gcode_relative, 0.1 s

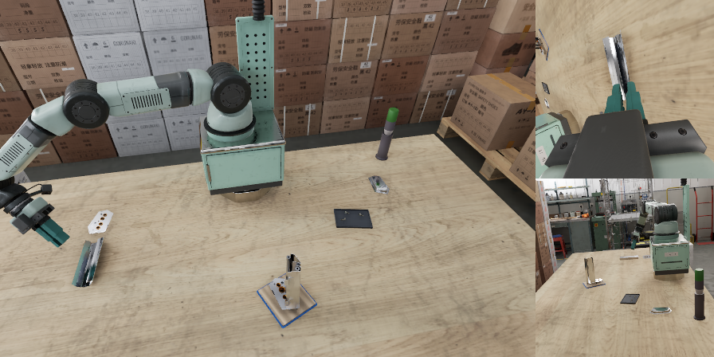R 220 -542 79, 36 55 -75, -2 -80 -60, 10. Camera 904 -67 800, -75 13 -65, 18 98 -1

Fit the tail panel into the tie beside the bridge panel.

G91 G1 X0.7 Y0.5 Z-1.7
